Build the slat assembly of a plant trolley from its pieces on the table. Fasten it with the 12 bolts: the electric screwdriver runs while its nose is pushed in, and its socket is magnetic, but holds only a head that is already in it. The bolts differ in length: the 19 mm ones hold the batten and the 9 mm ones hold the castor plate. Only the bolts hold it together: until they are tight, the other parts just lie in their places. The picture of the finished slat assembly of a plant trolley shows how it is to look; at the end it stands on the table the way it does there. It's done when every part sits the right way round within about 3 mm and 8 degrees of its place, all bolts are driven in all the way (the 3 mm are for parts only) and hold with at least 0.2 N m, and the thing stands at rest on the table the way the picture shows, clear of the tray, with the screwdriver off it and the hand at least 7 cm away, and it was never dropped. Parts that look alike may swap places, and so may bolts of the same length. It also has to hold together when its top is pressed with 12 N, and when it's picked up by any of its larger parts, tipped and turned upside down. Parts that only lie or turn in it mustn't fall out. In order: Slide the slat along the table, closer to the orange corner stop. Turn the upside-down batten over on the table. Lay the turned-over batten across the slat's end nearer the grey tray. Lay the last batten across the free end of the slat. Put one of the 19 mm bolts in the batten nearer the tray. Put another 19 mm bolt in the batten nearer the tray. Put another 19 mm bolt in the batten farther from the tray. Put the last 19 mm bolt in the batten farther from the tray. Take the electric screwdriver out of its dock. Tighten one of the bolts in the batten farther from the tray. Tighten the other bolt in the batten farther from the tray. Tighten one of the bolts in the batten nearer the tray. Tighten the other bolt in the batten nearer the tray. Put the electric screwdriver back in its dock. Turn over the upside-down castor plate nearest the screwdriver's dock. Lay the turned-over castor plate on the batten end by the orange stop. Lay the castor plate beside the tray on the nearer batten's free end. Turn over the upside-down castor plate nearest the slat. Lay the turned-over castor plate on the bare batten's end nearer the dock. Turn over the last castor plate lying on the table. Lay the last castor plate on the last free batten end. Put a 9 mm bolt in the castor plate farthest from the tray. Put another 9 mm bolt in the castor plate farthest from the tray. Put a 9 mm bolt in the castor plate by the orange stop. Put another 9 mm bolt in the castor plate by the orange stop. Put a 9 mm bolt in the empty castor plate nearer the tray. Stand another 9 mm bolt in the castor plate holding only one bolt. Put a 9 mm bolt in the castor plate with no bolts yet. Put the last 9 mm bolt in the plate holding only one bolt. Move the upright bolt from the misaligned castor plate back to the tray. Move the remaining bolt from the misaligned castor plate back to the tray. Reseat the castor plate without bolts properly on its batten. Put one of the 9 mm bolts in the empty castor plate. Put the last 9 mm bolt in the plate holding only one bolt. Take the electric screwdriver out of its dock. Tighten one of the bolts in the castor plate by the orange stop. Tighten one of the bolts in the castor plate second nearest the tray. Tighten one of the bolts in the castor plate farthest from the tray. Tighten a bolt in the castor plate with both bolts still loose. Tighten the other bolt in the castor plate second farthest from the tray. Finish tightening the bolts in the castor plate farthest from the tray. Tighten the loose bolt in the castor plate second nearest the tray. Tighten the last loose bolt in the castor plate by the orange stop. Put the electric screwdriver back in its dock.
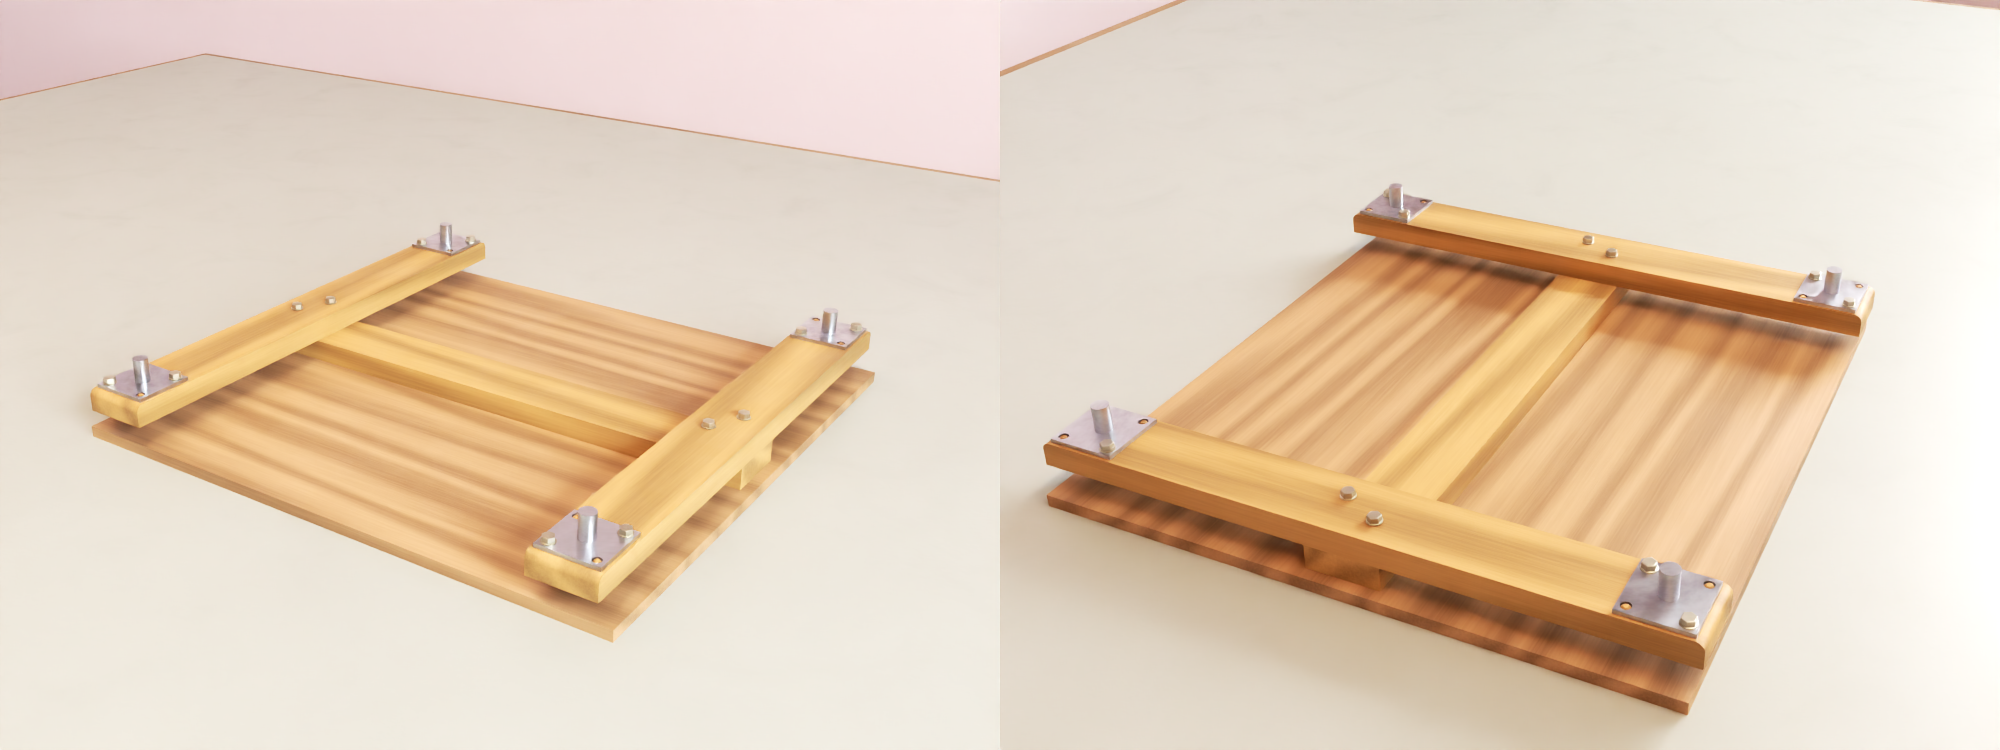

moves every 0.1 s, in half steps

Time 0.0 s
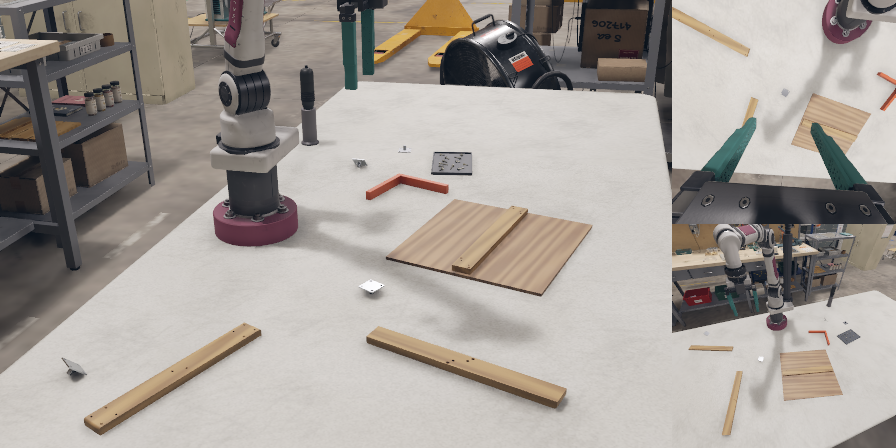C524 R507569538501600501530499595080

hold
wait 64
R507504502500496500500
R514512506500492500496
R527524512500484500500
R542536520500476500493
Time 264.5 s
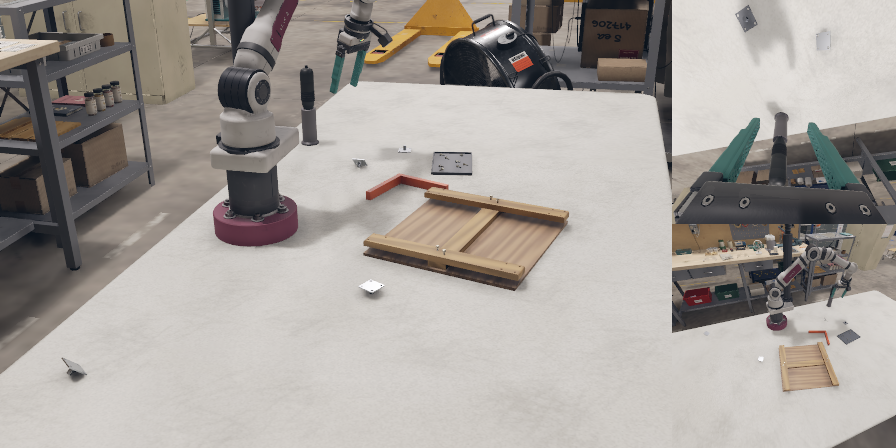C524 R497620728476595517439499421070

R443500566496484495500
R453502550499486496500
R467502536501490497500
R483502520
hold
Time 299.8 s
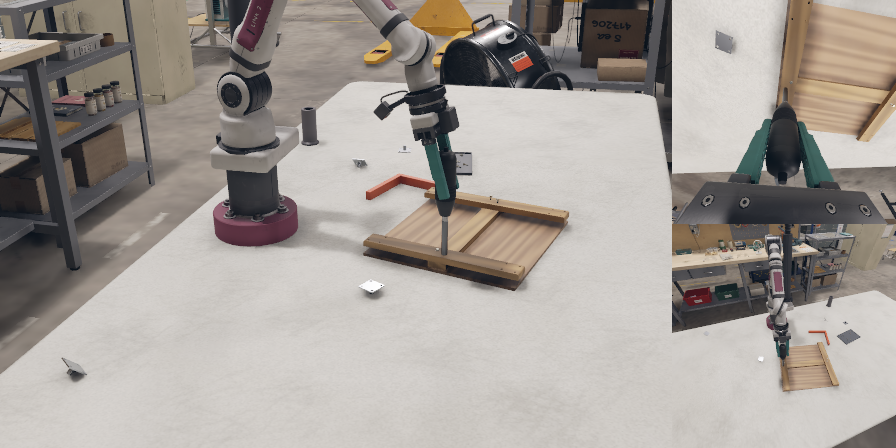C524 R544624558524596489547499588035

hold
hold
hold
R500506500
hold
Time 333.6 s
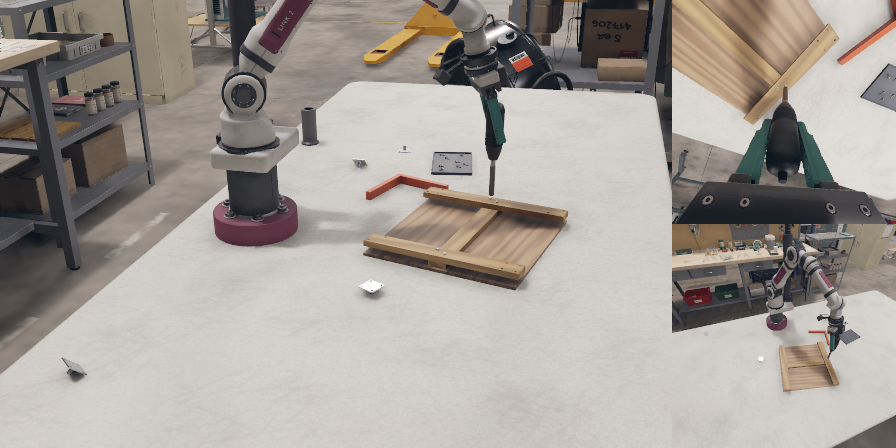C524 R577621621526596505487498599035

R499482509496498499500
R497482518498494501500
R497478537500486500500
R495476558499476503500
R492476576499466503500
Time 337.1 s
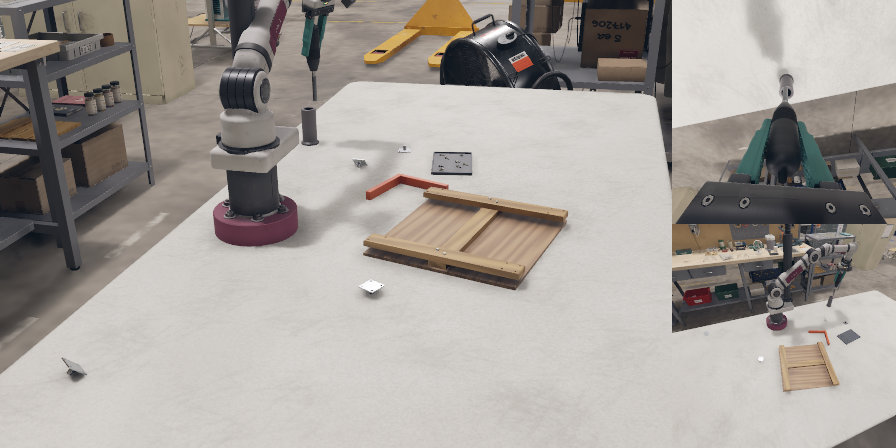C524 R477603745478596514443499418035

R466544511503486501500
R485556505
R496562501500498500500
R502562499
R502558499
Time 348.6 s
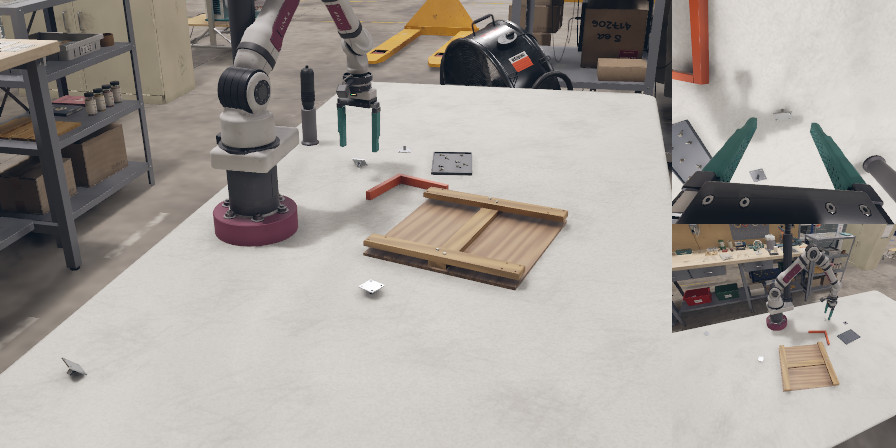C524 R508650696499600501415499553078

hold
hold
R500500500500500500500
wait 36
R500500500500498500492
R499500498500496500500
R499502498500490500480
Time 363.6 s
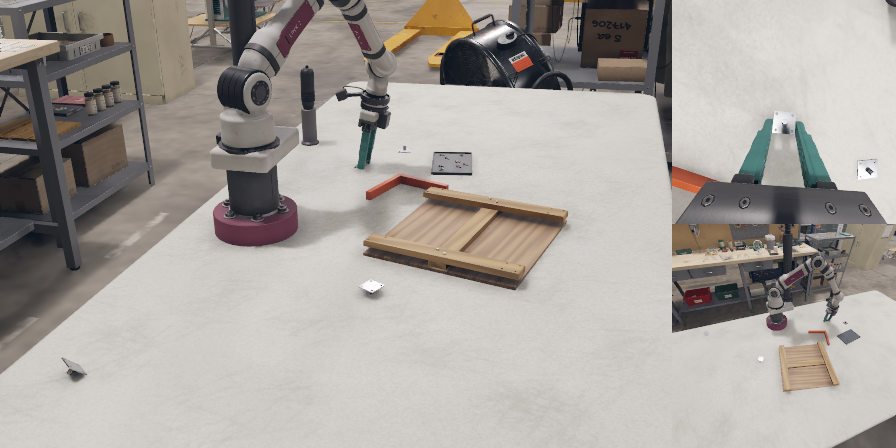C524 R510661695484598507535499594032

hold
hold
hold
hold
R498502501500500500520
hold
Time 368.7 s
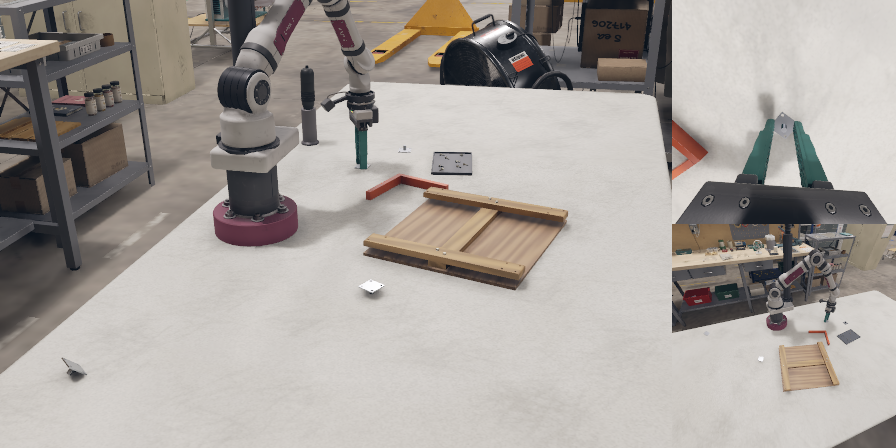C524 R509661696500600501479499598027

hold
hold
R500504500
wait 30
R500500500
R500498500500500500477
hold
hold
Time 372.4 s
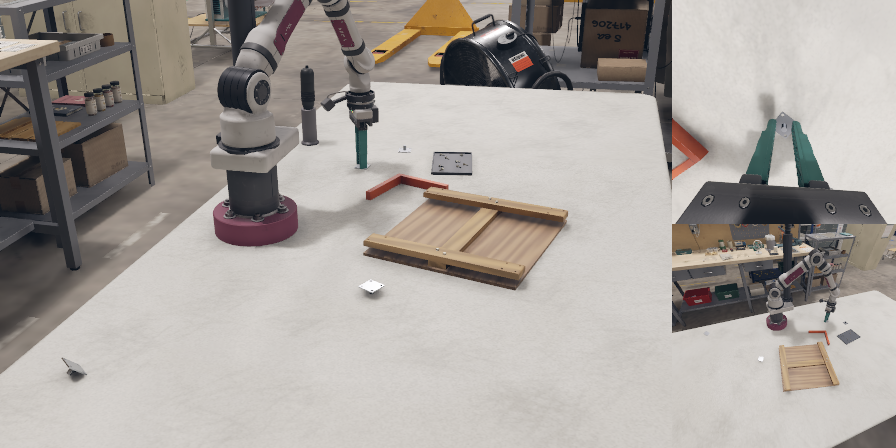C524 R509661696500600501479499598017

hold
hold
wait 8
R500498500
R500492500
R502484499
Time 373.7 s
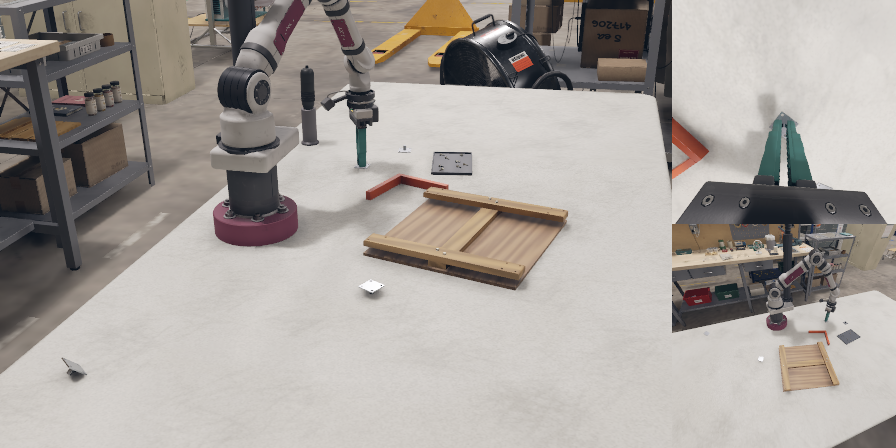C524 R509660696500600501479499598006

R503472497
R508458493
R517450482500502500500
R530444468500504500500
R541448449498506501500
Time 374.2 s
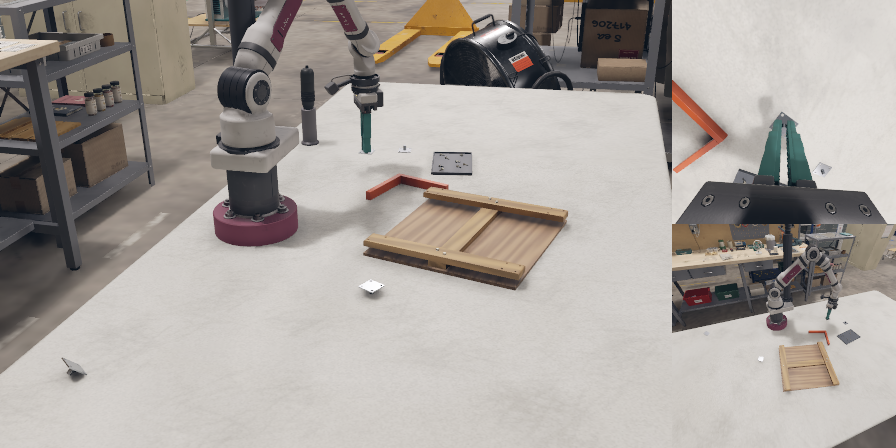C524 R513649692500600502480498598006

R549456434498506501500
R552464425498506501500
R554468420498508501500
R555476416496508499500
R558484410496506499500
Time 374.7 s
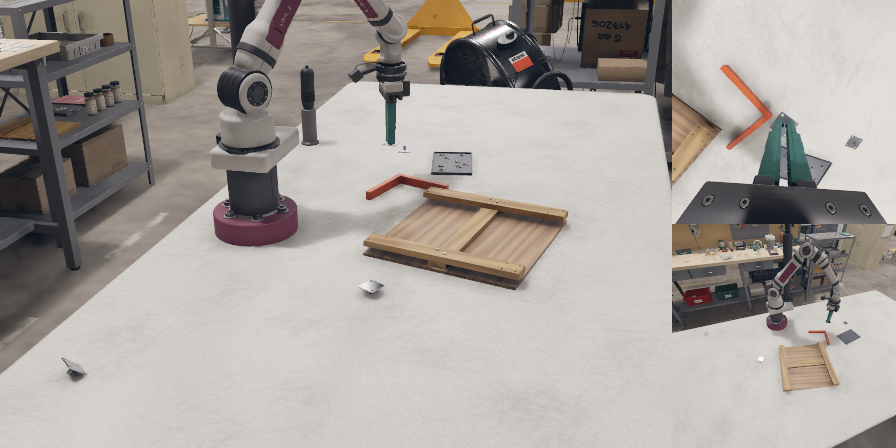C524 R527639673499600502486498599006

R555492409497506499500
R553500410497508499500
R549508409497508499500
R547516410497506499500
R540522414497506499500
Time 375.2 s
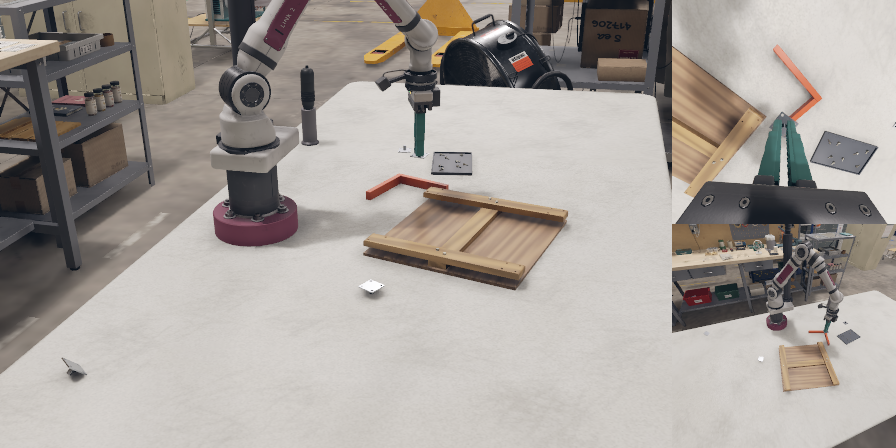C524 R541640649499600502492498600006

R534528422497506499500
R526526442497506499500
R517520461
R510512478
hold
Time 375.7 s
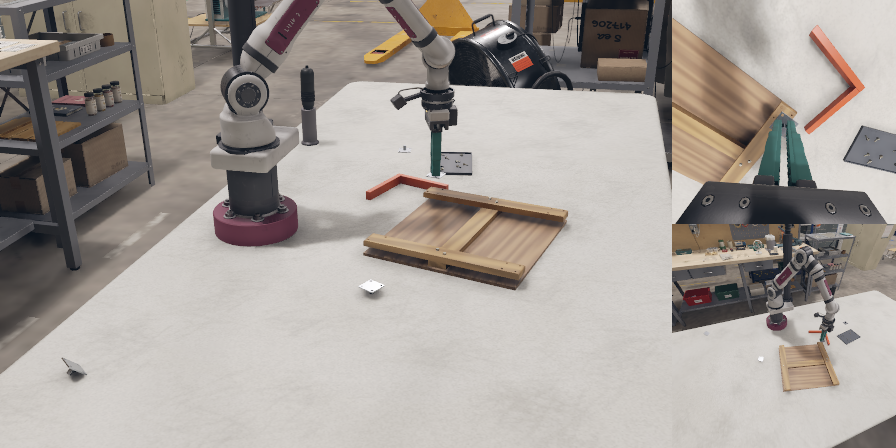C524 R547645635500600501496499600006

hold
hold
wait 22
R500502500
R498508501
R498514501
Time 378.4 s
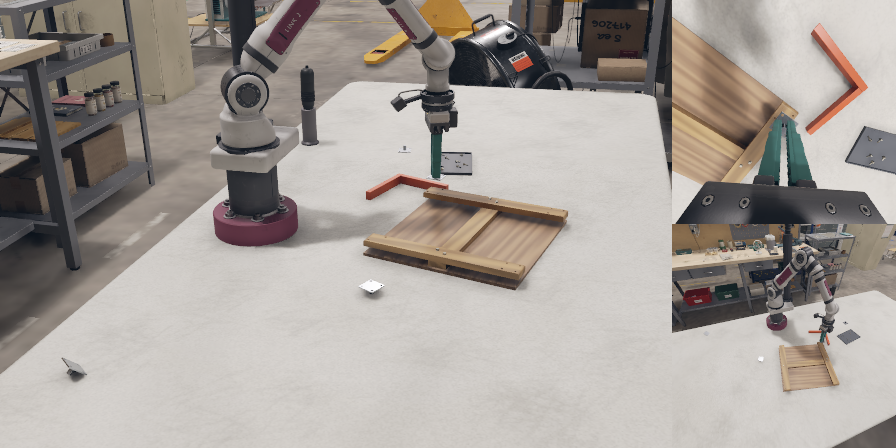C524 R547646635500600501496499600006

R497518499
R497520499
R497522499
R498520501
R498514501
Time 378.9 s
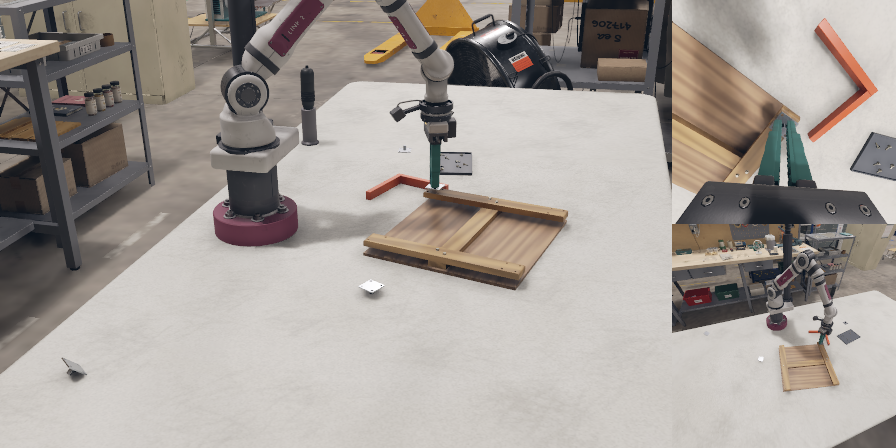C524 R547652635500600501496499600006

R498510501
R500508500
R500506500
R502504499
R502504499
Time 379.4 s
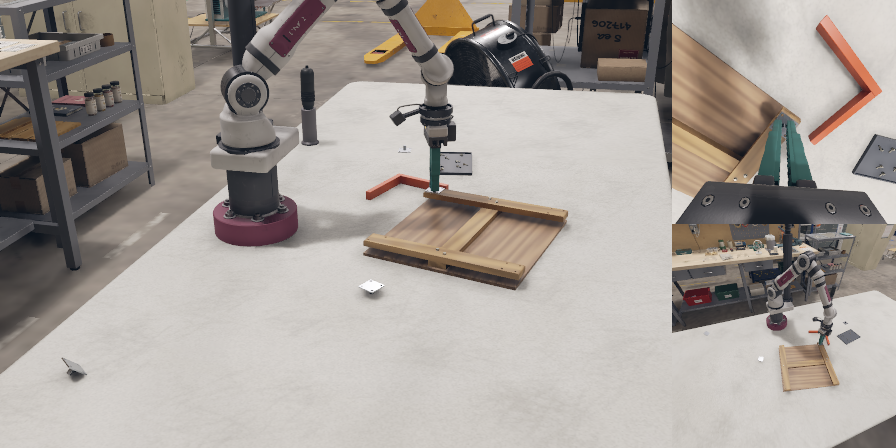C524 R547653635500600501496499600006

R500504500
hold
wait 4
R500502500500500500537
hold
R500500500
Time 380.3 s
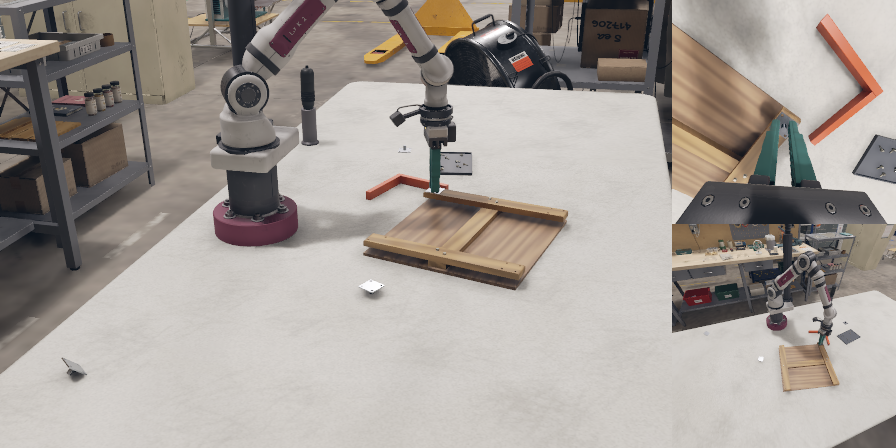C524 R547654635500600501496499600019

hold
hold
hold
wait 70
R500498500
R500492500
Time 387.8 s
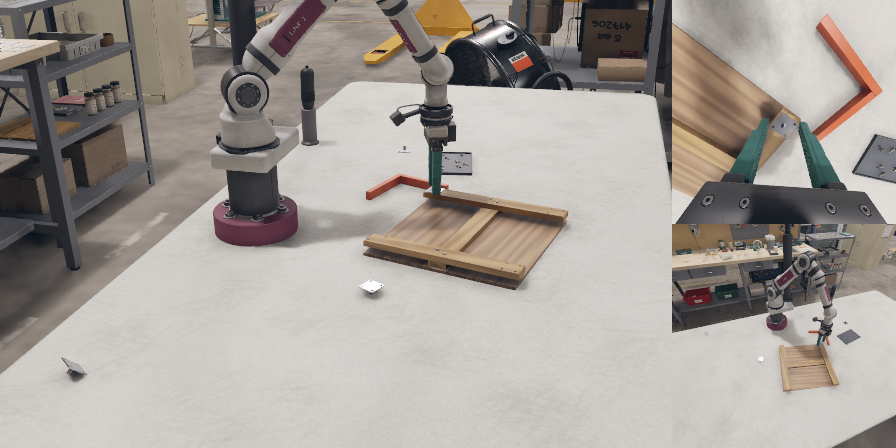C524 R547653635500600501496499600043

R500484500500500500504
R500470506500498500500
R502458514500496500506
R505452530500490500500
R507454548500484500506
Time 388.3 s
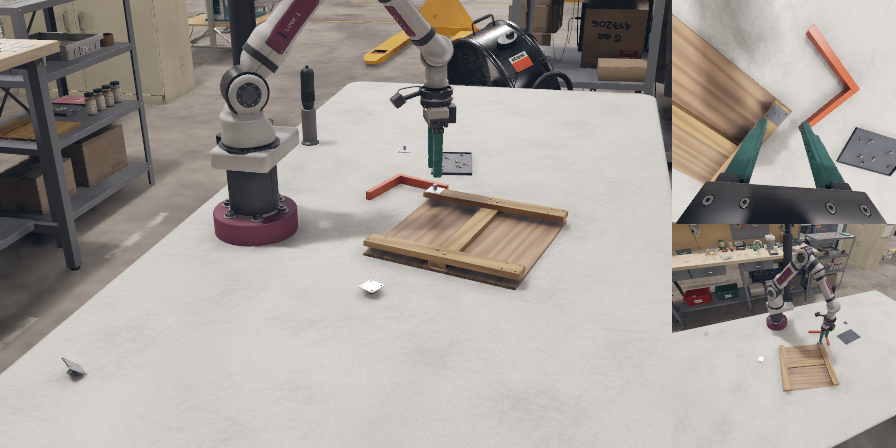C524 R547643640501600501491499600055

R507458569501478502500
R504466587501474502506
R503478596500472500500
R502486598502470499506
R500492599503470501500
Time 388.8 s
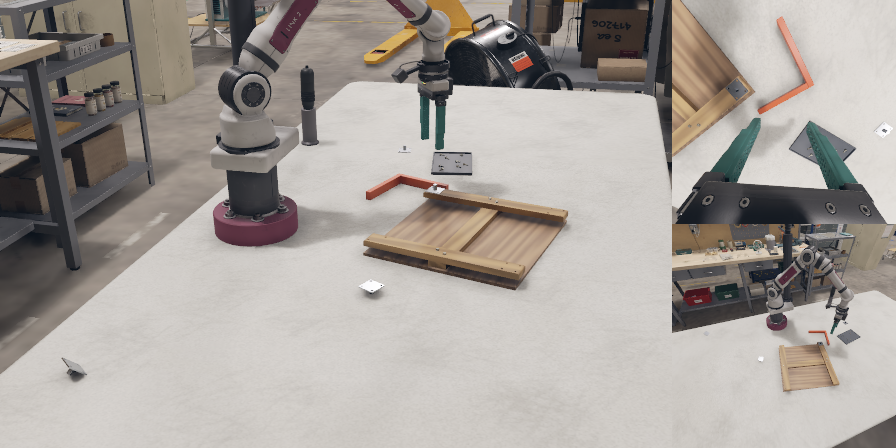C524 R548636663500600500466500594067

R496496600503472501505
R494504600502472499500
R491510599502472499503
R490514600502472499500
R490518600504472499500
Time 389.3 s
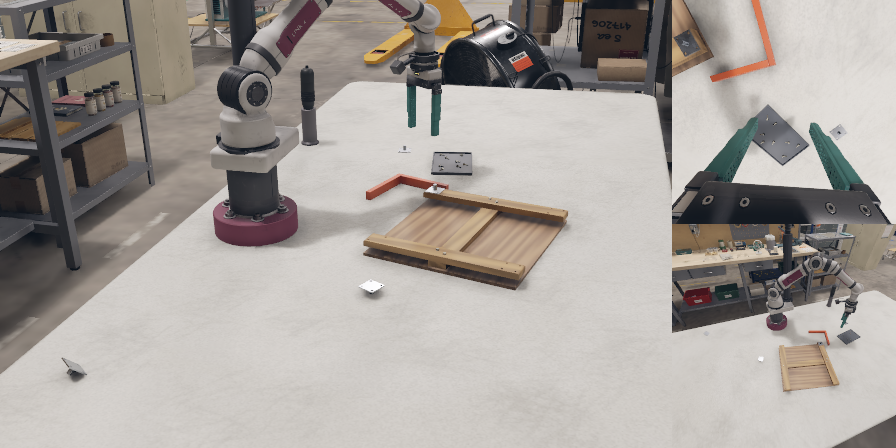C524 R545638690500600499443500582075

R487524598504472501500
R485528597503472501500
R483532591502474499500
R481536586504476499500
R481538579504478499500
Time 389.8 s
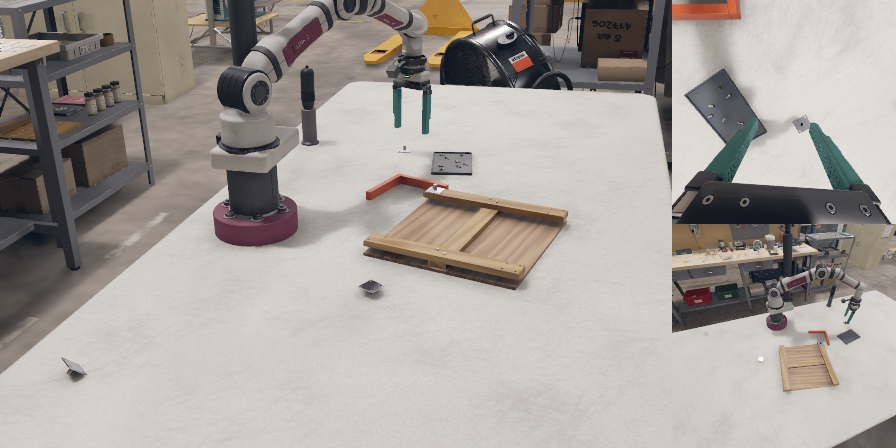C524 R540645714499600500426499567075

R482536569502480499500
R487528550502486499500
R494522533504490499500
R499512517
hold
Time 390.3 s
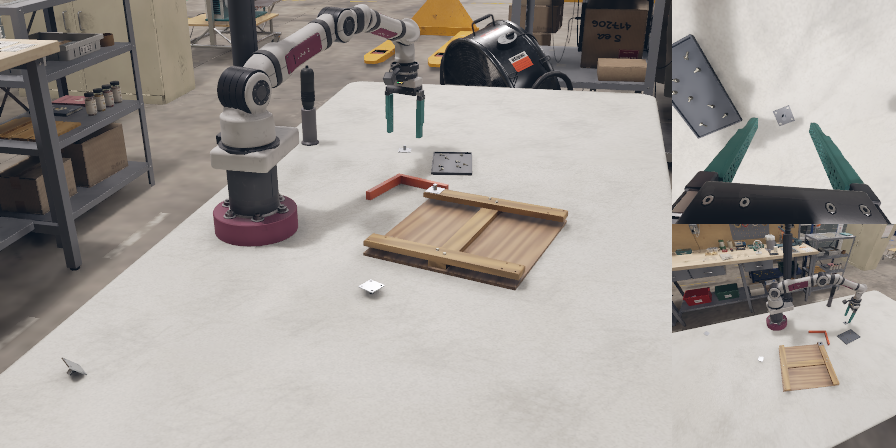C524 R537651723499600500419499559075

hold
hold
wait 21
R500500500500500500495
R500502500500498500500
R500504500502496499480
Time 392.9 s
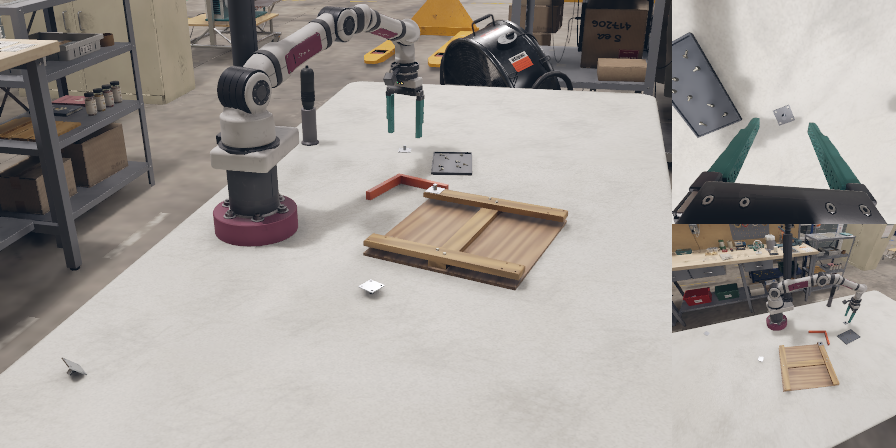C524 R537651723500600501419499558064

R500508500506492498500
R500510500509488495480
R500510500508484493500
R500512500510482493483
R503516501511484494500
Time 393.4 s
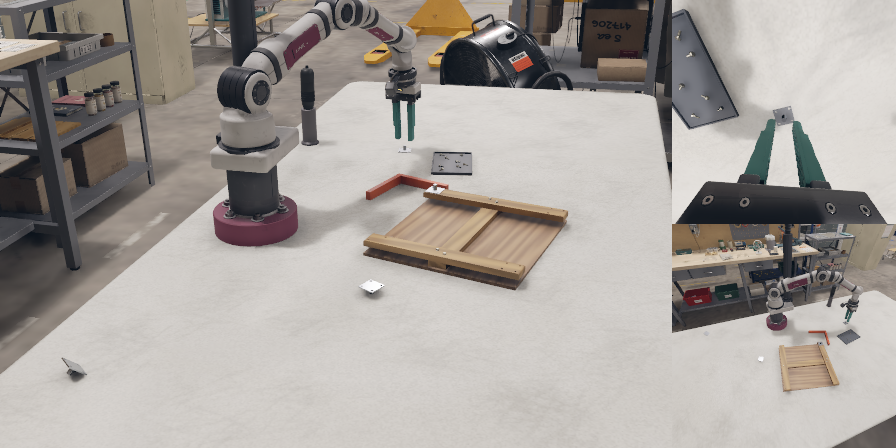C524 R537654723504599510412499547024

R502518499509488495500
R500520500505492496500
R500520500
R499520498500498500500
R499518498500498500503
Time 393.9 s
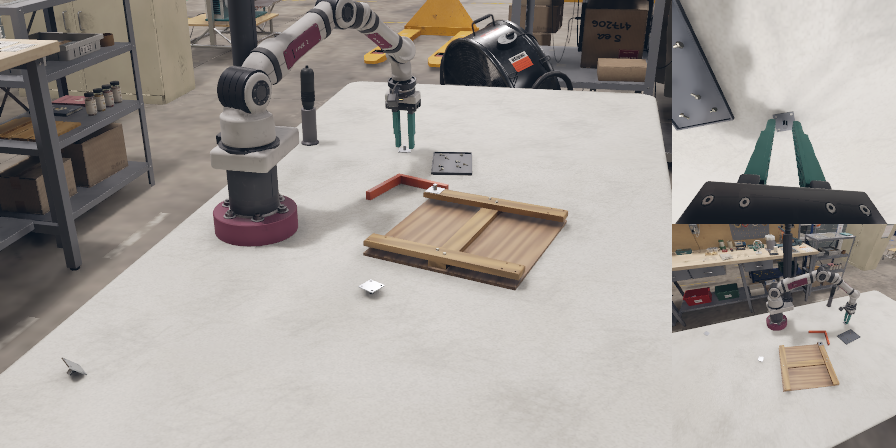C524 R538660723505599513410499543024

R499512498
R500508500
R500504500500500500495
R501504502
hold
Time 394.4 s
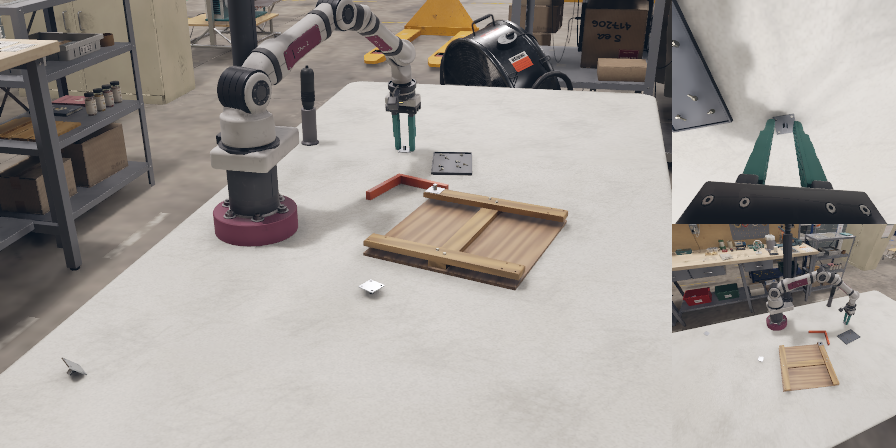C524 R538661723505599513409499542023

R500504500500500500506
R498504501
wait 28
R498502501
R498500501
R499498498500500500477
hold
R500498500
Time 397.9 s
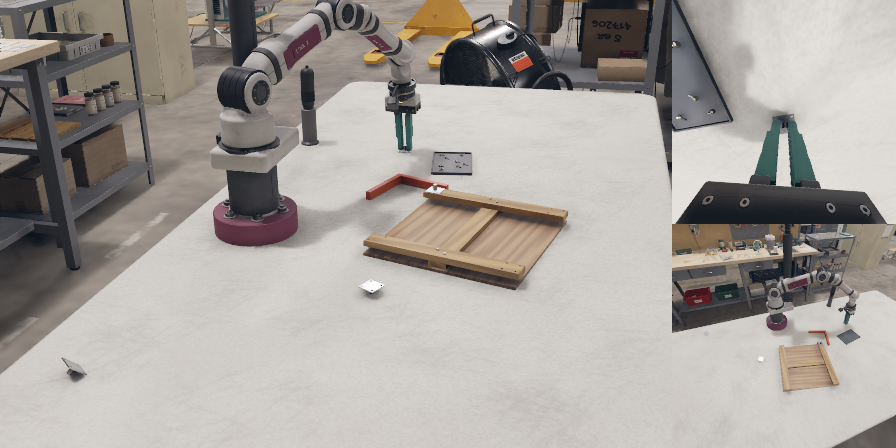C524 R538661723505599513409499542007

hold
hold
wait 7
R500496500
R500488500
R501474497
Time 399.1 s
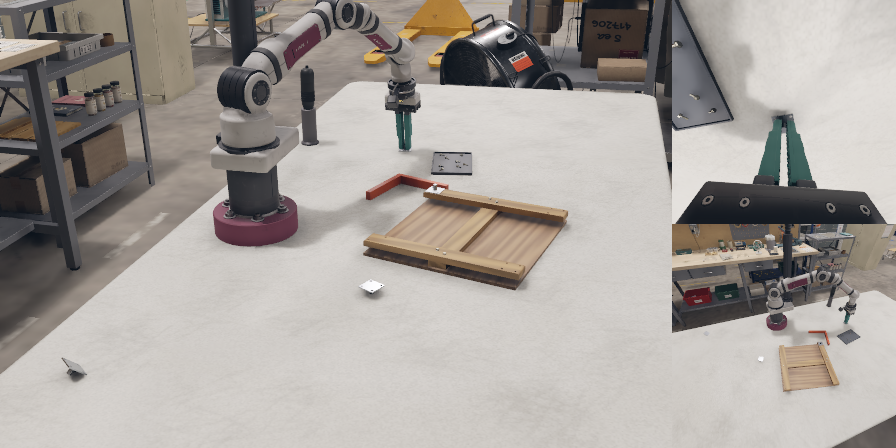C524 R538659723505599513409499542006

R506460494
R515454483500502500500
R529454466501504502500
R543456449500506500500
R553460435498506501500
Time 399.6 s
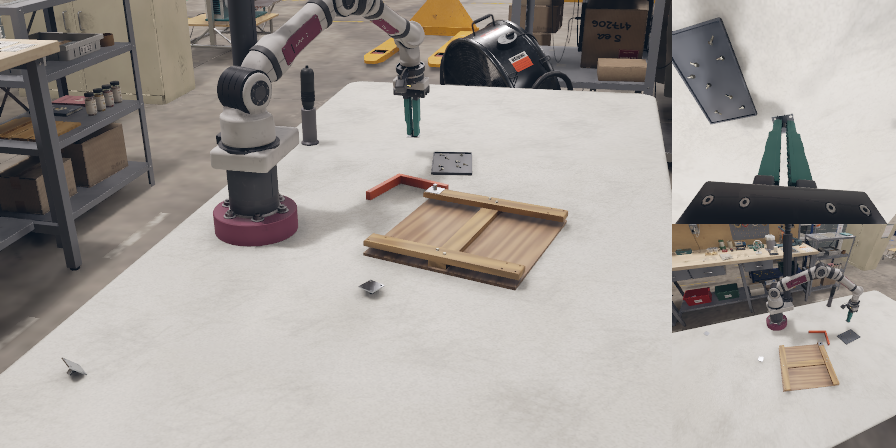C524 R544648716506599514410499544006

R558468425498508501500
R559472423498508501500
R559476421498508501500
R556478419497508499500
R554482418497508499500
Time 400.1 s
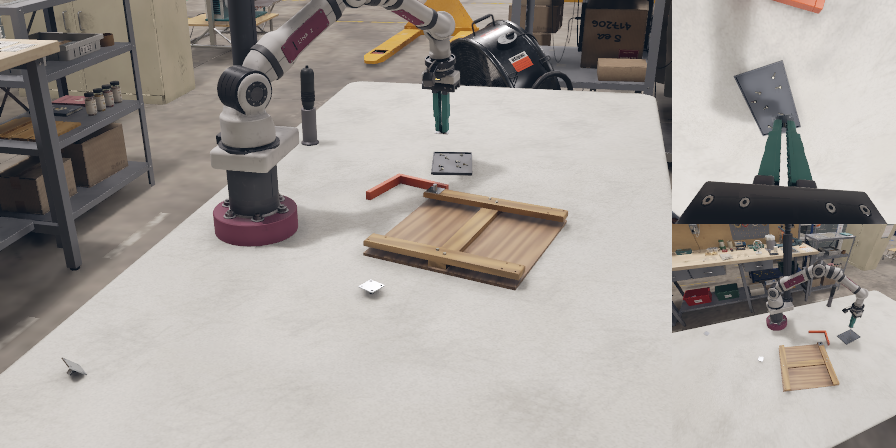C524 R559640696506599513414499551006

R553486416498508501500
R555488414500508500500
R555488414499508498500
R552492412497506499500
R548494412497506499500
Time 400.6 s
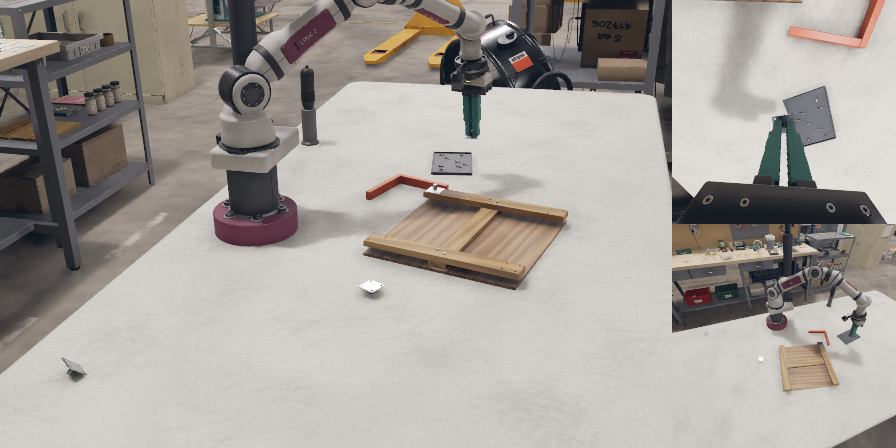C524 R574637673507599513417499556006

R547496410497508499500
R546498408498508501500
R545500408500508500500
R542500407499508498500
R541502405497508499500
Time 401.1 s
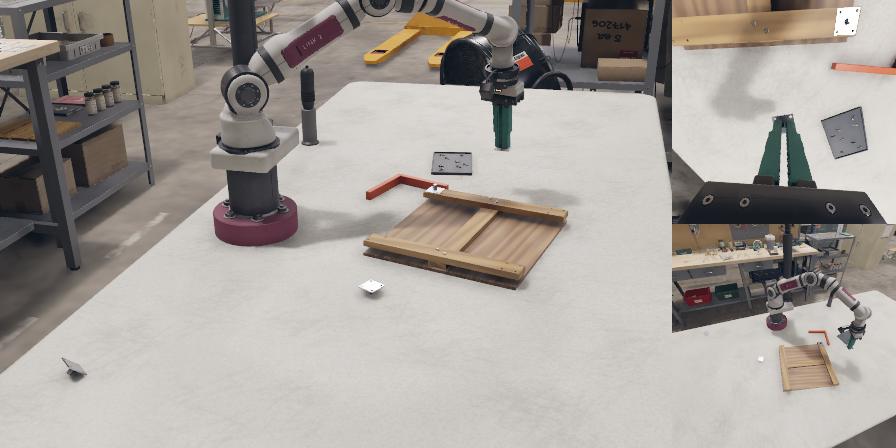C524 R586636649508599512421499562006

R541506405497508499500
R541510405499508498500
R538512406499508498500
R533514406498508501500
R531518406497508499500
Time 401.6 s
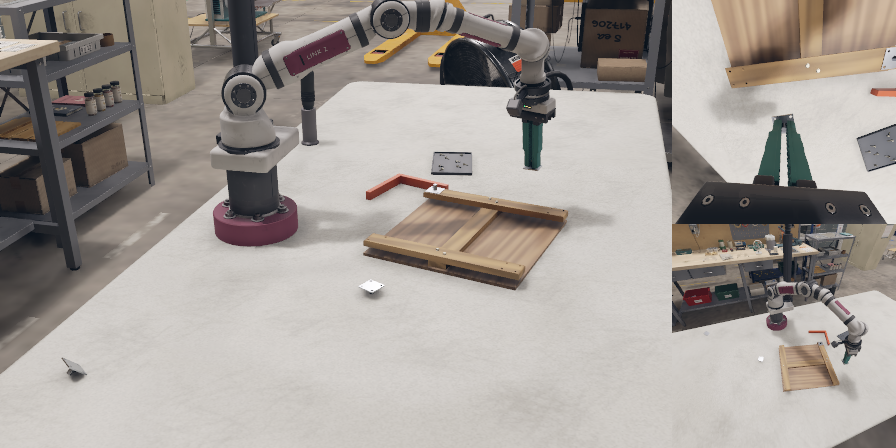C524 R597639624508599511426499567006

R528520409499506498500
R524520417499506498500
R521520433497506499500
R515518453
R509512474500502500500
